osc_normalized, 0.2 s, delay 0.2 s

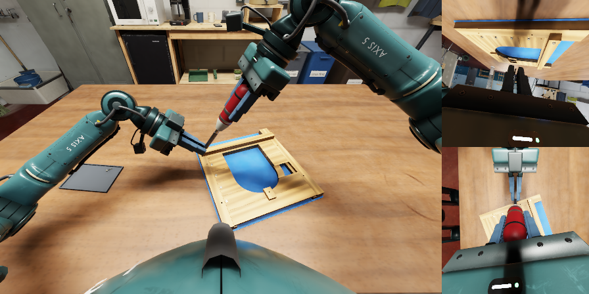R 430 -26 234, 0 50 -86, 97 19 11, 34. L 430 54 115, 0 -79 -62, 100 -1 0, 8. Base. Head 0 44. Camera 112 0 426, 72 0 -69, 0 -100 0

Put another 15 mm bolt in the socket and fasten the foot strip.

[0.013, 0.001, 0.017, -0.030, -0.006, 0.008, 0.99, 0.000, 0.050, 0.027, 0.012, 0.028, 0.028, 0.84, 0.000, 0.000, 0.000, 0.000, 0.000]
